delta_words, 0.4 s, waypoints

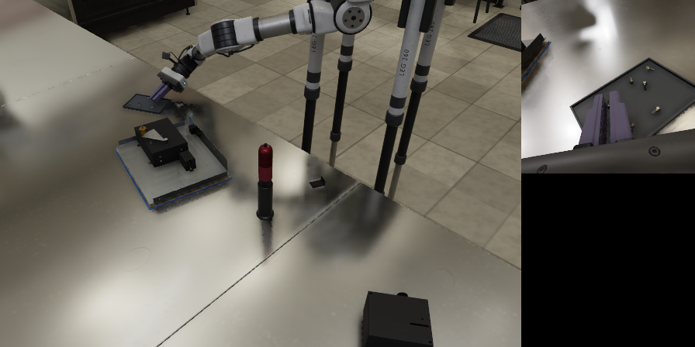R -384 825 1409, -63 43 -64, -71 0 70, 6. Base. Camera 856, 0 64 77, 100 0 0

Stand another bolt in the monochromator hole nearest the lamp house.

R right 16 up 19 near 25 cw 10 tipright 20 close 6 B500500500
